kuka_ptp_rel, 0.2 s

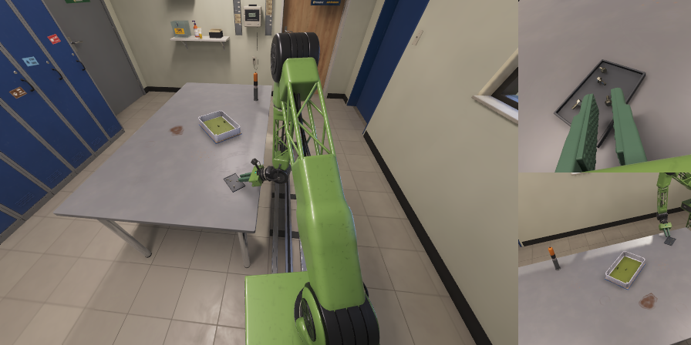R joints -5 51 138 115 67 -8, 669 251 33, 27 86 -43, 95 -30 0, 16. Torso joints 583. Base. Head -4 46. Camera 20 189 745, 69 -5 -72, -7 -100 0

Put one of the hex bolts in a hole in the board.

PTP_REL {A1 -0.53, A2 0.25, A3 -0.89, A4 -0.87, A5 -0.64, A6 0.75}
GRIP(11.7)
